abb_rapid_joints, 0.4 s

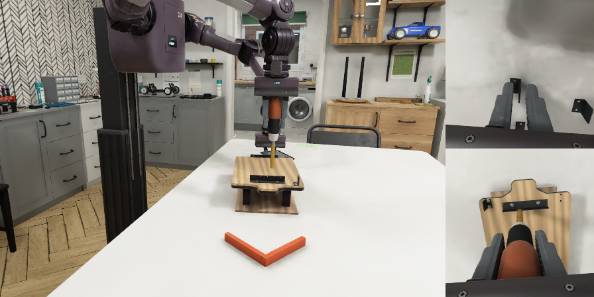R joints 107 42 -120 89 -72 12 34, 532 -260 250, 0 -1 -100, -98 -19 0, 34. L joints 72 18 -110 72 -60 -9 -110, 478 86 28, 0 0 -100, -97 -26 0, 14. Torso joints 814. Base. Camera 633 -1108 395, -27 93 -25, 96 28 1
T_ROB_R: MoveAbsJ [107.2,42.2,-119.6,89.2,-72.4,12.5,34.5], vmax, fine, tool0;
T_ROB_R: g_MoveTo 34.5;
T_ROB_L: MoveAbsJ [71.8,17.7,-110.4,72.4,-60.0,-9.2,-109.7], vmax, fine, tool0;
T_ROB_L: g_MoveTo 14.0;
Set_torso [814.0];
Set_base [0.0,0.0,0.0];

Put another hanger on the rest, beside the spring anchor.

T_ROB_R: MoveAbsJ [107.3,42.2,-119.5,89.3,-72.5,12.5,34.5], vmax, fine, tool0;
T_ROB_R: g_MoveTo 0.4;
T_ROB_L: MoveAbsJ [71.7,17.8,-110.6,72.9,-59.8,-9.9,-109.4], vmax, fine, tool0;
T_ROB_L: g_MoveTo 0.0;
Set_base [0.0,-0.1,0.0];
